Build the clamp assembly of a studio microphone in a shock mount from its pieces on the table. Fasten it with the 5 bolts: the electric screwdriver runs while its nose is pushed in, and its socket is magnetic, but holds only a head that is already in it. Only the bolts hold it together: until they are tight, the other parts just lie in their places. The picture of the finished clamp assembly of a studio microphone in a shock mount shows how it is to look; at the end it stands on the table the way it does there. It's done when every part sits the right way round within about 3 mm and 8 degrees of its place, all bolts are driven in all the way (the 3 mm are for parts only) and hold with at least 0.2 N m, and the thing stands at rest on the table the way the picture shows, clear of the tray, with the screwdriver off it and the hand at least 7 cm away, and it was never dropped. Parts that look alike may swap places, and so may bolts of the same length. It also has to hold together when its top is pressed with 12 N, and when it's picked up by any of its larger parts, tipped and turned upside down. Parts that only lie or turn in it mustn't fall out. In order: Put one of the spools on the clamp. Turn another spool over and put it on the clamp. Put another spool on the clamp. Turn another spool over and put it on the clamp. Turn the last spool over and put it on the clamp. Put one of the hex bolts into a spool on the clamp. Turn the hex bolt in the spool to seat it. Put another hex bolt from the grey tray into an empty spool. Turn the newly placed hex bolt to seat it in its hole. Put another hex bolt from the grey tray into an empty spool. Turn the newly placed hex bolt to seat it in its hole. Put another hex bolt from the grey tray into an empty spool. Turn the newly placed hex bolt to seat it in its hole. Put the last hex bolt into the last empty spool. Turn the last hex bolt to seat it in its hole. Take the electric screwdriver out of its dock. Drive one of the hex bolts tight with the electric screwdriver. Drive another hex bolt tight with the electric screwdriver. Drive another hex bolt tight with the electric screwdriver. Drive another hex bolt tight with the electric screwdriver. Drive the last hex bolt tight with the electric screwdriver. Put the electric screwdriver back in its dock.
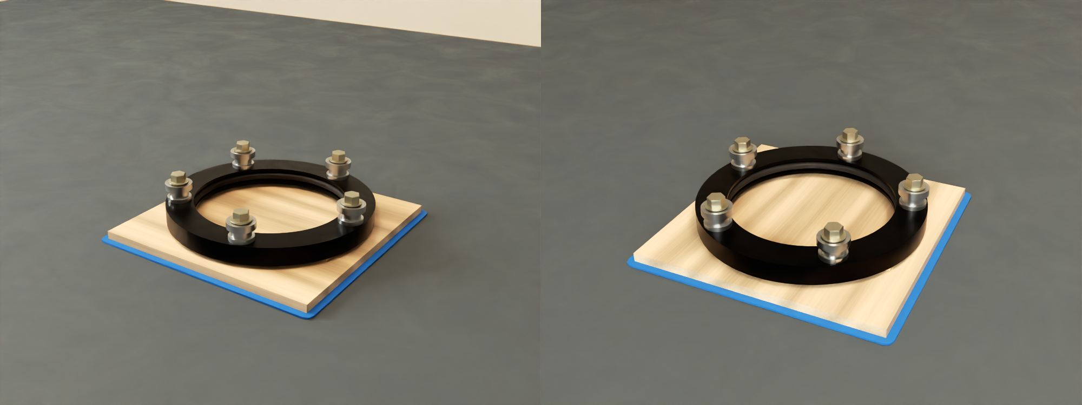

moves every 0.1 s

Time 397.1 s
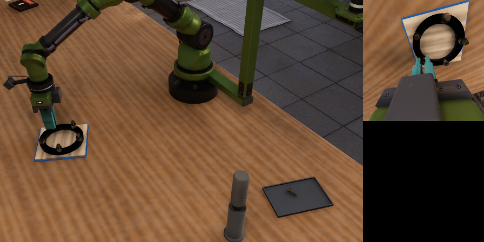C539 R406694481500600499505499400011e469595500

R500500500501525500500e520520458
R500500500500521500513e516521465
R500500500500512500500
hold
hold
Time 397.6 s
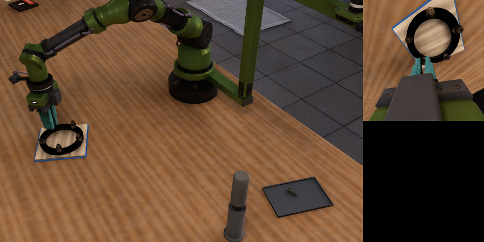C539 R406694480500600499481499402012e475602487

hold
hold
hold
R500500500
hold
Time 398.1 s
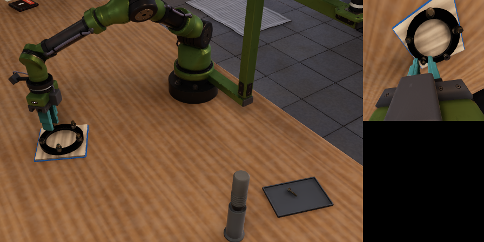C539 R406694480500600500481500402024e475602487

hold
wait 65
R500499500
R500495500e503501497
R501490500500499500500
R505485498500495500500e510497496
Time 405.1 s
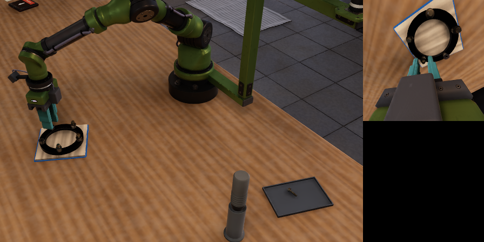C539 R406692480500600500481500402024e476602486

R511483496500489500500e516495495
R518483494500481500500
R525485492500473500500
R531489491500467500500
R535493489501464500500
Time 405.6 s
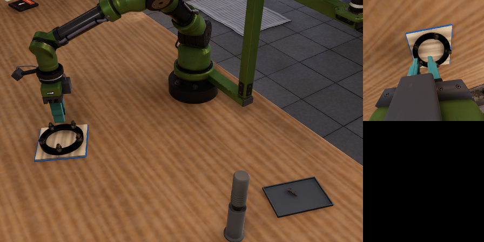C539 R415684477499600499514499401024e487594488

R537495488501463500500
R538496488500463500504
R538498487500463499500
R539499485500463499500
R538499485500463500500
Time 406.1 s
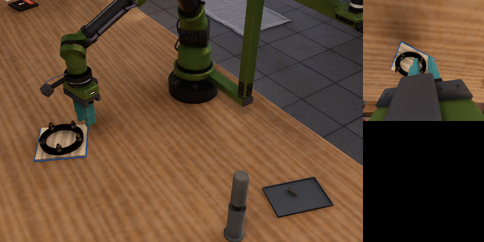C539 R437682470499600499579500439028e498584496

R537498487500463500500
R537498488500464500500
R537498489500464499500
R536499489500463499500
R536499488500463500503
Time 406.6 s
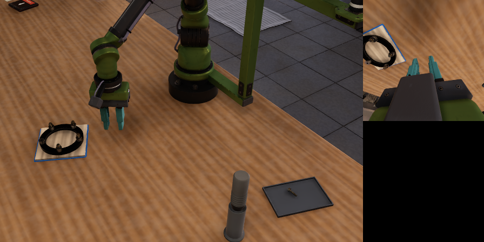C539 R455681464500600499600500496028e505578505

R537499486500463500500
R538499486500463499500e503495511
R539498486500463499497
R538499487500463500500e501497508
R538500488500463500500
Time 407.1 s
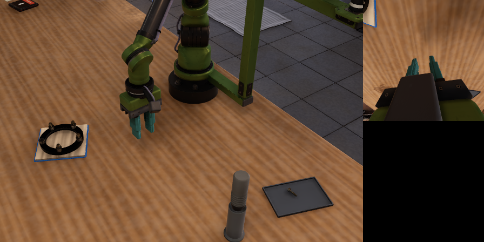C539 R476681457500600499579501562031e507576510

R537501488500464500500
R538501488500463499500
R537502487500463499500e501501497
R538501487500463499500
R537500486500463500500
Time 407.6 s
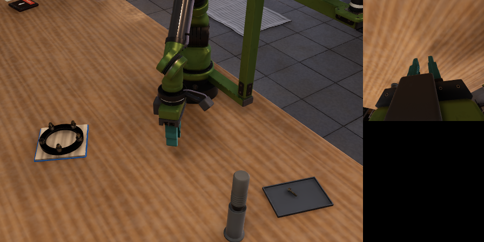C539 R498681450501600499514501599026e509576510

R537501487500463500504e501503492
R536501487500463499500
R536501488500464499500
R537501488500463500500
R538503488500463500497
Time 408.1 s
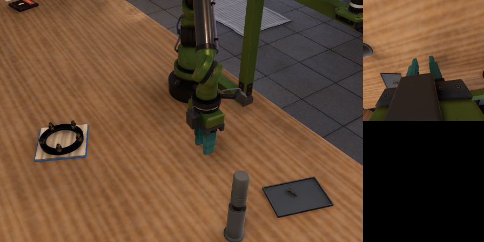C539 R518682443501600500447500585030e511578505

R538505488500463499500e499509483
R537505487500463499500
R535505486500463500500
R536506487500463500500
R535507487500463500500e500515478
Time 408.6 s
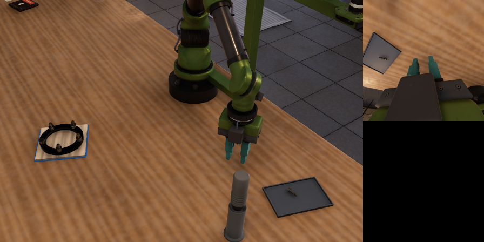C539 R536684436500600501407500537027e513584495

R535508487500463500500
R535509487500463499500e501520476
R537509488500463499500
R535509488500464500500e504524476
R534512490500466500500e504527476
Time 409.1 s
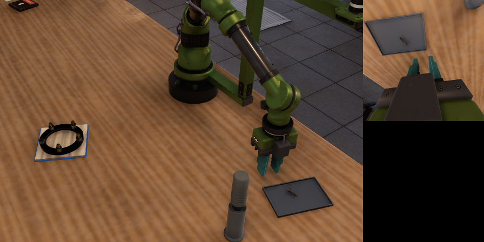C539 R557689429499600501407500463027e514595482

R529514490499471499500e503527478
R523515493499478499500
R516514495500485500500e504518487
R509510498500492500500
R503507499e497508495
